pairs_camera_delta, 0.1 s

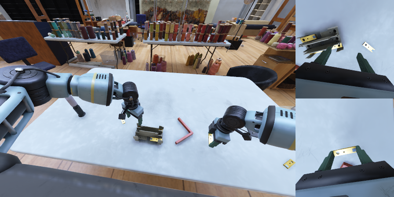R 350 221 543, 0 71 70, -37 65 -66, 67. L -79 121 576, 0 72 70, -80 -42 43, 79. Base. Head 7 45. Camera 599, 0 -71 -70

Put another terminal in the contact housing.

R: position x=-51 y=-15 z=-4 rotation rx=-0.2 ry=+9.8 rz=+10.4 grip=-10 | L: position x=-39 y=-11 z=+25 rotation rx=+0.5 ry=+6.4 rz=+6.3 | base forward=+0 left=+0 turn_left=+0.0
